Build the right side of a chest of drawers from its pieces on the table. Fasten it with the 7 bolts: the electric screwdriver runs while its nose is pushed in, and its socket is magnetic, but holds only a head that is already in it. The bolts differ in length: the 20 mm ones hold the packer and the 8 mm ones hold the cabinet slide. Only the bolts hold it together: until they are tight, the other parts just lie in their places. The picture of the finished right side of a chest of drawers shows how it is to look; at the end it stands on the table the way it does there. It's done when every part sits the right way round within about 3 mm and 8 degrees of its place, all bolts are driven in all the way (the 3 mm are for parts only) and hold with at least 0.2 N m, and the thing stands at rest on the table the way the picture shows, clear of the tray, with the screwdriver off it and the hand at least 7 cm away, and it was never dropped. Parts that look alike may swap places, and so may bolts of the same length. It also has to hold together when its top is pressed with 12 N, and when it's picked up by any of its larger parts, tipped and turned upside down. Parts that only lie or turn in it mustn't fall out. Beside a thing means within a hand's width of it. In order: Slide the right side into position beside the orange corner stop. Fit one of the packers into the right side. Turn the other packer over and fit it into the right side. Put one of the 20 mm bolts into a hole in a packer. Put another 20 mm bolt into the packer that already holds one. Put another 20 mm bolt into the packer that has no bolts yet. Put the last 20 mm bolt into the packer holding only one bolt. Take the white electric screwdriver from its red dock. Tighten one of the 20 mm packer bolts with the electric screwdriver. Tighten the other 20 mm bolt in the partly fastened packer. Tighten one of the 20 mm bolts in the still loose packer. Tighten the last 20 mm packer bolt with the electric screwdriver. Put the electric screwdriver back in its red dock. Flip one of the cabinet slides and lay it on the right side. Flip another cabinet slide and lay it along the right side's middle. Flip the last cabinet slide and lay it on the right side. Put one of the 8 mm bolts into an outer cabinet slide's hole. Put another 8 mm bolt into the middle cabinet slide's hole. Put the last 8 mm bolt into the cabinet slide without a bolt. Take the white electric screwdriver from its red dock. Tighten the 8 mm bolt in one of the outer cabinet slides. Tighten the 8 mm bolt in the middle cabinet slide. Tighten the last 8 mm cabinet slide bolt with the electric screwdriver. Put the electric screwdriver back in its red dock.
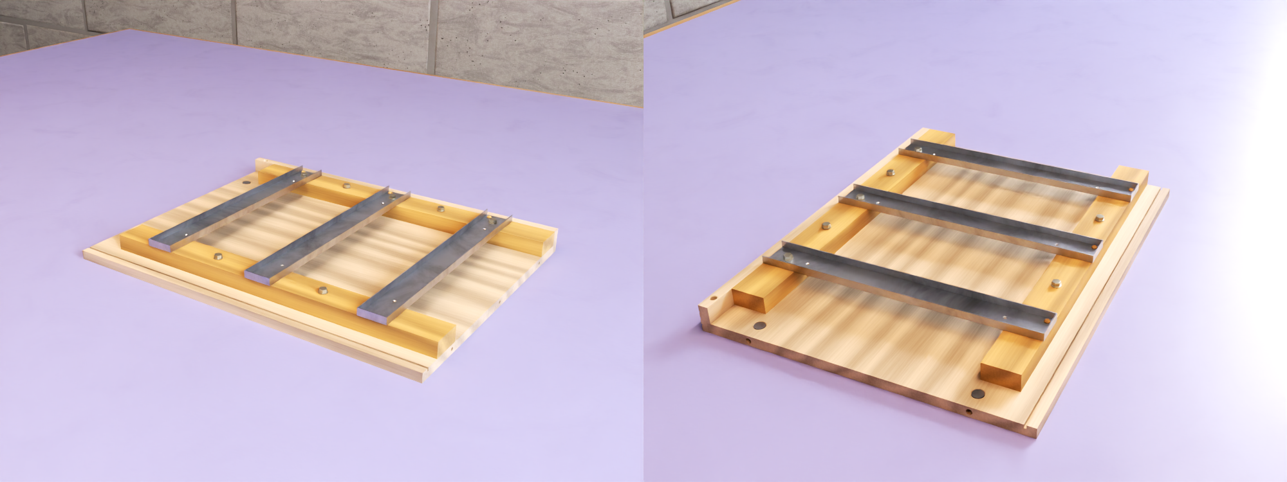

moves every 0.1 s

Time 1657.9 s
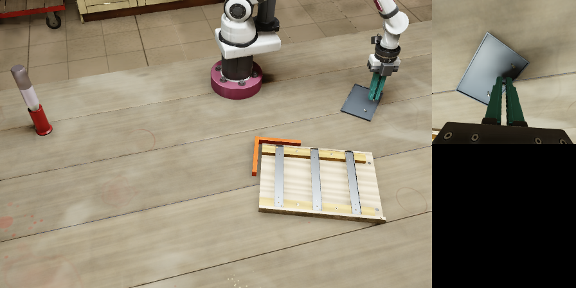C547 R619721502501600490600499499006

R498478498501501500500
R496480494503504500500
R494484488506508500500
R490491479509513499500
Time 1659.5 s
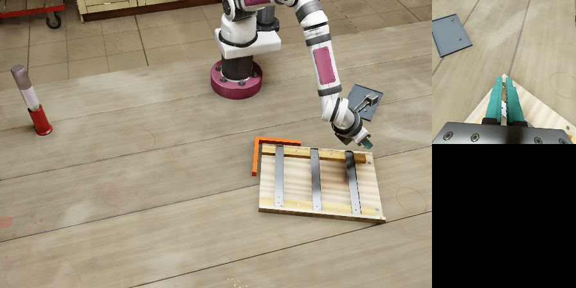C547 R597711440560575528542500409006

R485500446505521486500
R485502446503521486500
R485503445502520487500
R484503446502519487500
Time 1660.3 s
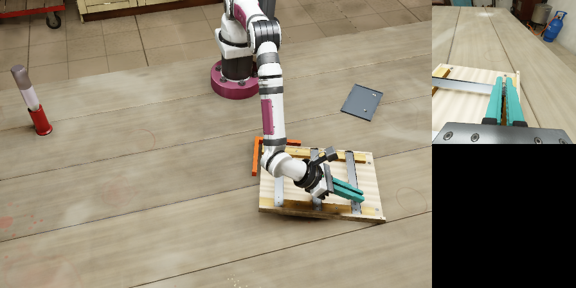C547 R583713399588547494493500400006

R495505484499507496500
R499504493
hold
hold
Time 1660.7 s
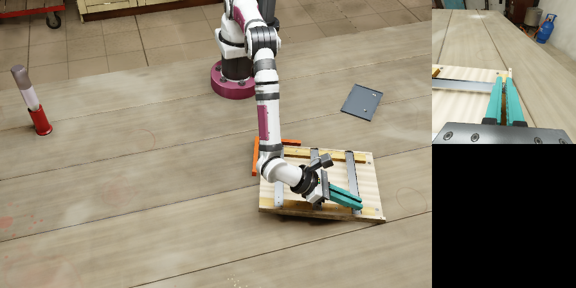C547 R583714396589545490489500401006

hold
R500500500
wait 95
R501502500
R502506500
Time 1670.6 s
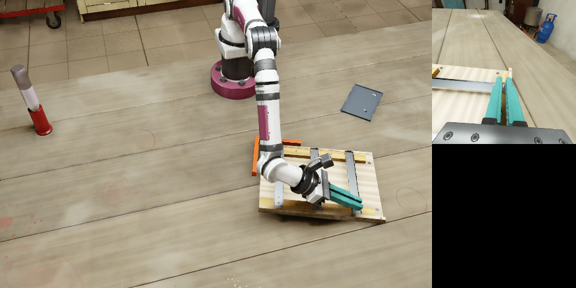C547 R583715396589545490489500401006

R504509499
R503507499
R501504500
hold
hold
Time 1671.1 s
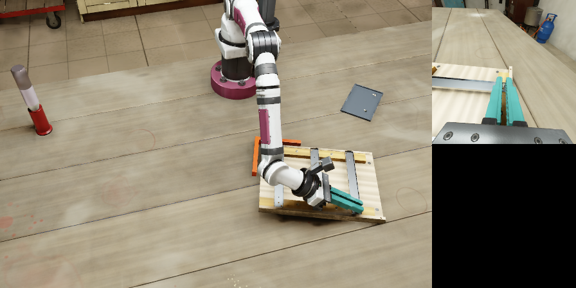C547 R584717396589544490489500401006

hold
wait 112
R499500501
R497499501
R497498501
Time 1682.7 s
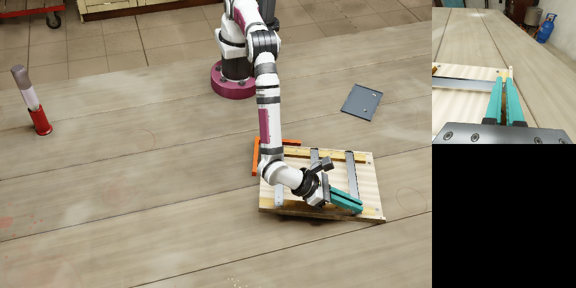C547 R583716396589545490489500401006

hold
hold
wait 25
R500501500
R500504500
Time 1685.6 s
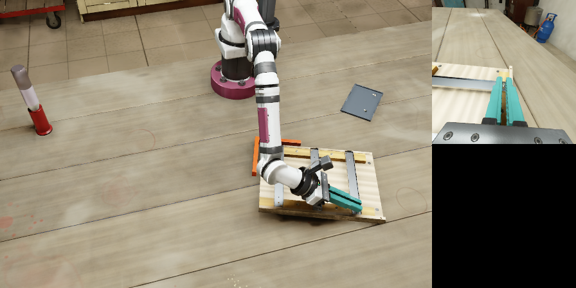C547 R583716396589545490489500401006

R500507500
R500505500
hold
hold
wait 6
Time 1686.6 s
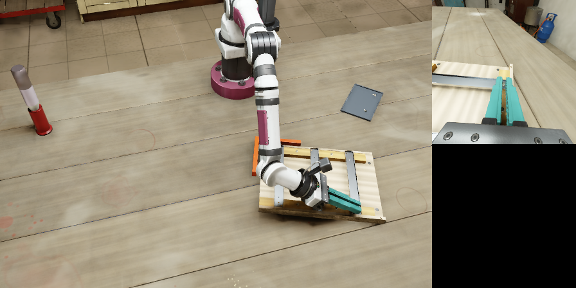C547 R583718396589545490489500401006

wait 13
R500501500500500500504
hold
hold
hold
hold
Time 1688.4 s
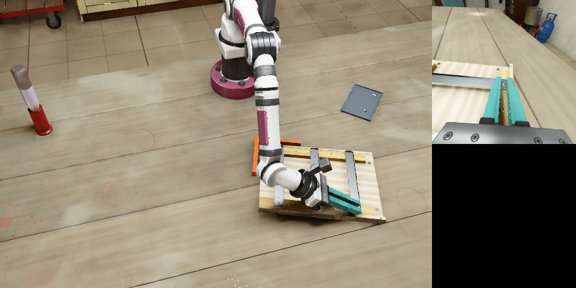C547 R583718396589545490489500401010

hold
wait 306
R499498500
R498495501
R497492501
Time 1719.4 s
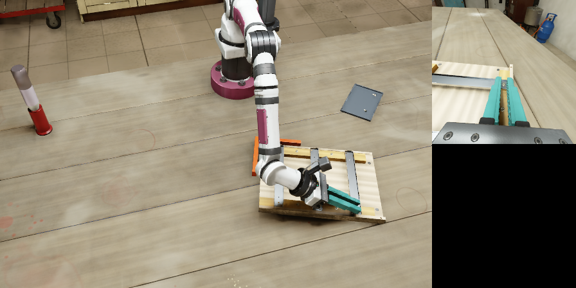C547 R582717396589545490489500401010

R499490503498498501500
R502490506496495502500
R508491512492490503500
R513493518489487505500
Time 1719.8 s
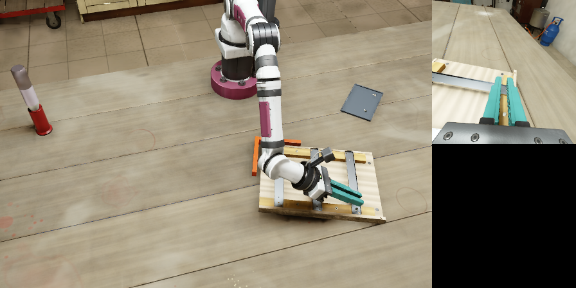C547 R584713400588547494498491400010

R517495524485482506500
R519497530481477506500
R521497537478473506500
R522497541477470506500
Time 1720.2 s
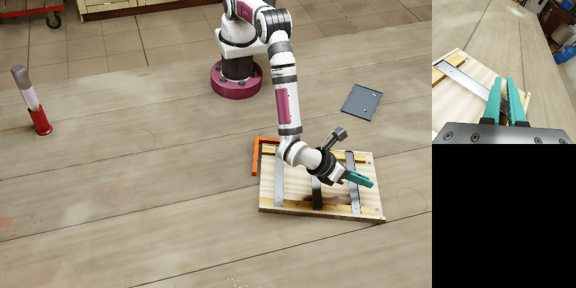C547 R592711413583555508531465412010

R521497541476468505500
R519498540476467504500
R517499540476467503500
R515500540477466502500
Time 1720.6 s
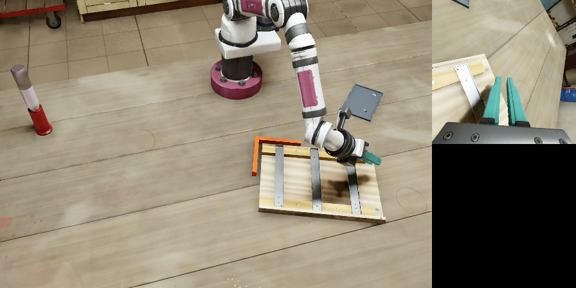C547 R600710430572565523566443451010

R513500538478465501500
R511501536478465501500
R508502535479465500500
R507501533479464498500
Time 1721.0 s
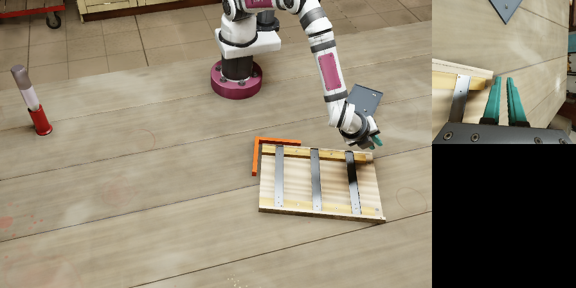C547 R604711445558574533577437508010

R505501531480464498500
R504501530481464497500
R503501530482463497500
R502500528483463497500
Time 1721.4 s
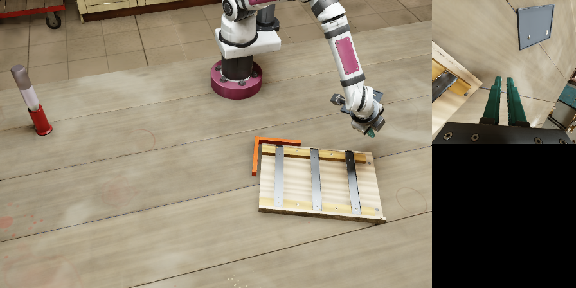C547 R605711458542582538556444561010

R501501527484463496500
R501502525485463496500
R501502523485462496500
R501501522486462495500
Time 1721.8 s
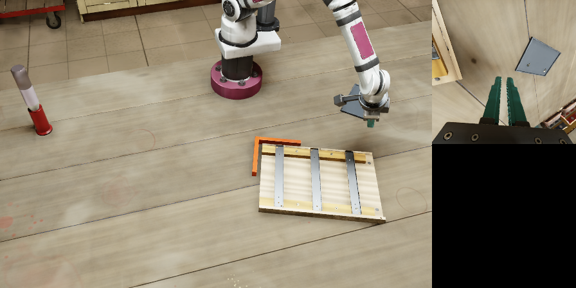C547 R605712468527589537510459591010

R501502521487462495500
R501502519488462495500
R502502517488462495500
R502502517489461495500
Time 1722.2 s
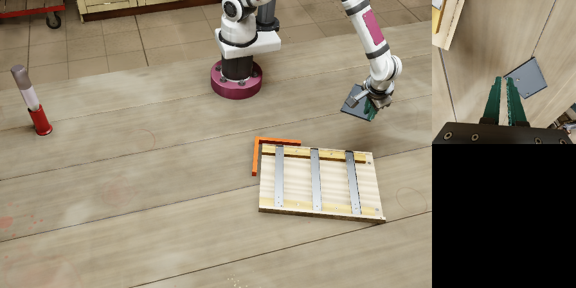C547 R606713475515594532457477587010

R502502516490461496500
R502502516490461496500
R503501515490461495500
R504501514491461495500
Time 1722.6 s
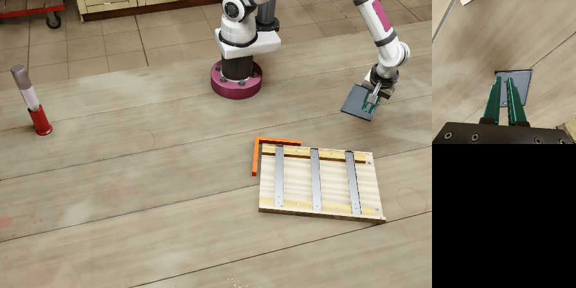C547 R607714481505597523415492552010

R505502513492461496500
R505503512492461497500
R505504511493463497500
R506505510494467498500
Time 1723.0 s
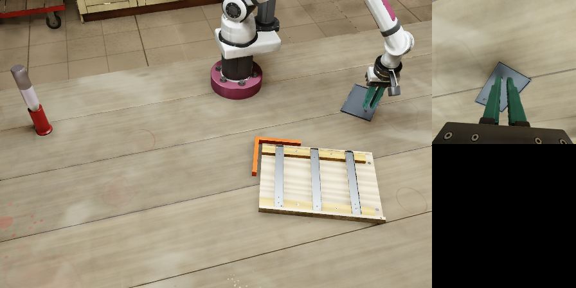C547 R609715486499599514400499501010

R506508508495475498500
R505510506497482498500
R502510503499490499500
R500508501
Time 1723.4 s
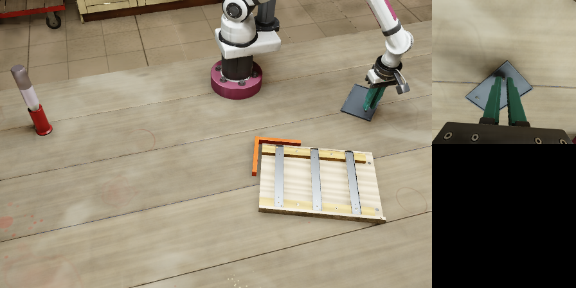C547 R610719488498600509402500478010

R500505501
hold
R500500500
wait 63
R500503500
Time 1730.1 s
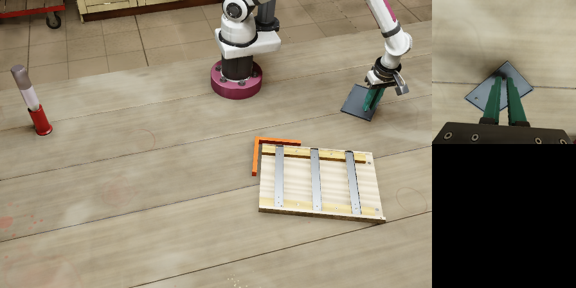C547 R610720488498600509402500479010

R500510500
R500516500
R500513500
hold
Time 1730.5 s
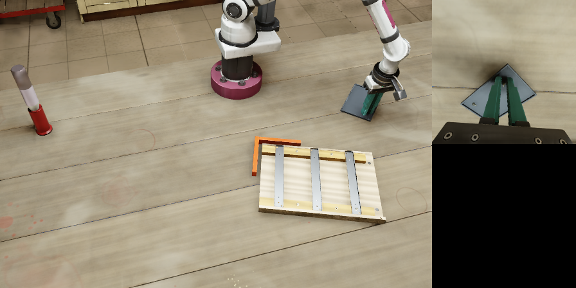C547 R610725488498600510402500479010

hold
hold
hold
hold
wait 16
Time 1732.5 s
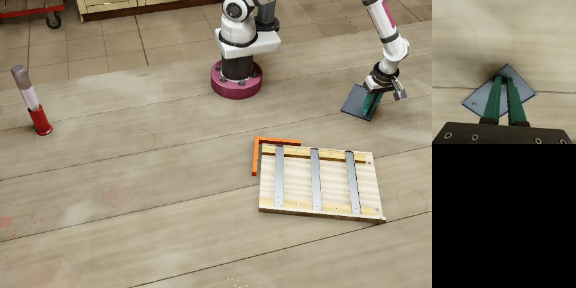C547 R610724488498600509402500479010

hold
R500502500500500500497
hold
R500502500500500500497
R500502500500500500497
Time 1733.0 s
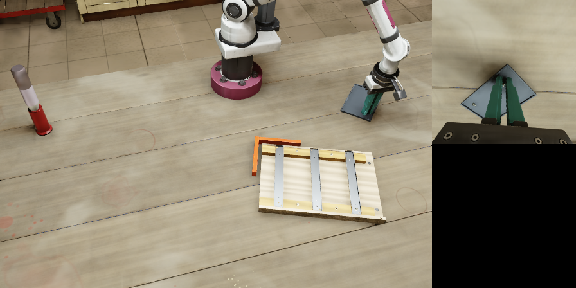C547 R610724488498600509402500479007

hold
hold
hold
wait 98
R500499500
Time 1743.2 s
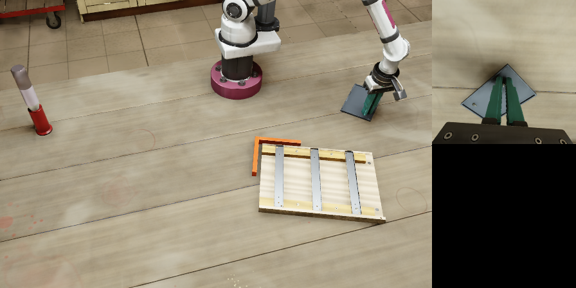C547 R610724488498600509402500479006

R500495500
R500488500
R499482500
R498479500500501500500
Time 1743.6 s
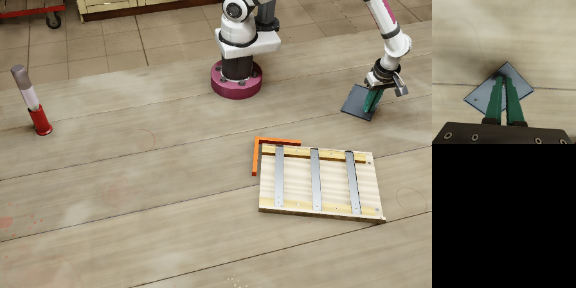C547 R610720488498600509402500479006

R497480499501504501500
R495484497502508502500
R493490496503513502500
R490496496504518503500
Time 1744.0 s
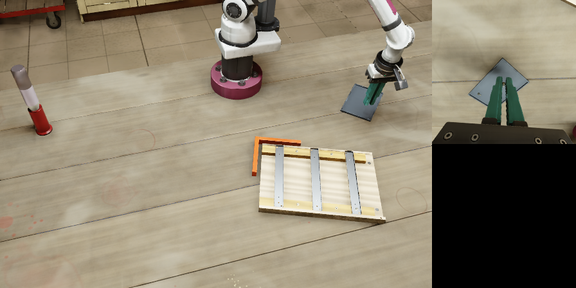C547 R608713487498599512401499490006

R488500494505524504500
R486502492506529505500
R484502491507533506500
R484502491508536507500
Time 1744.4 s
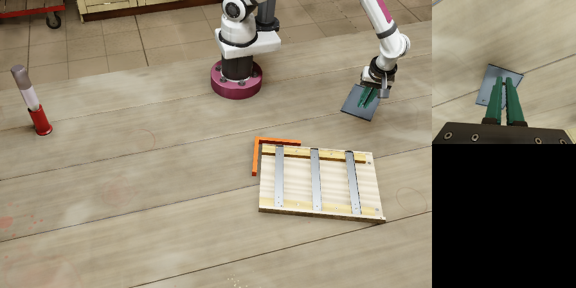C547 R603714484498598521405492529006

R484501491508538508500
R486501490509539508500
R487500489509539508500
R488500489509538508500
